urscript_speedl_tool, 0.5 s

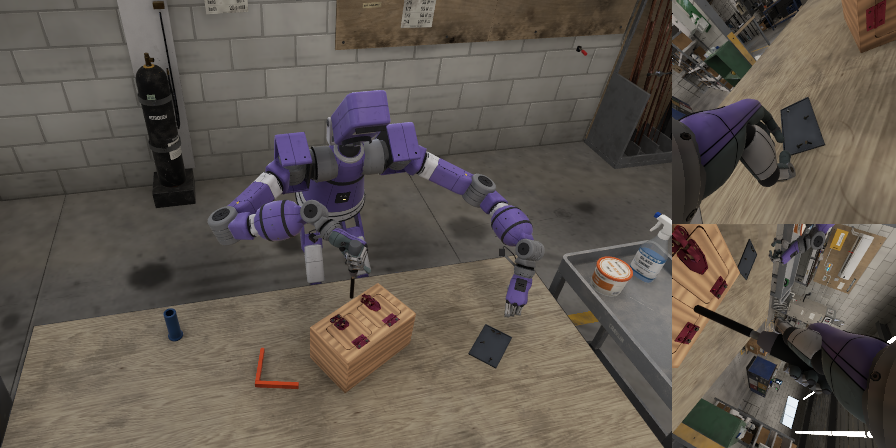R 87 1008 977, 9 32 -94, 99 7 12, 0, tips 65 96 78, 21 30 73, 6 27 62, -12 24 57. L 614 1302 1117, 1 100 1, 35 -1 94, 7, tips 17 -31 107, 18 -62 108, 6 -43 74, -10 -40 66. Base. Camera 1386, 2 64 77, 100 -3 0

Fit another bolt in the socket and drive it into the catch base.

speedl(in_tool([0.000, 0.000, 0.000, 0.00, 0.00, 0.00]), a=5) # right
rq_move(255) # right
set_thumb([0.000, 0.000, 0.000]) # right
set_index([0.000, 0.000, 0.000]) # right
set_middle([0.000, 0.000, 0.000]) # right
set_ring([0.000, 0.000, 0.000]) # right
speedl(in_tool([0.000, 0.000, 0.000, 0.00, 0.00, 0.00]), a=5) # left
rq_move(235) # left
set_thumb([0.000, 0.000, 0.000]) # left
set_index([0.000, 0.000, 0.000]) # left
set_middle([0.000, 0.000, 0.000]) # left
set_ring([0.000, 0.000, 0.000]) # left
set_base([-0.008, 0.126, -0.228])
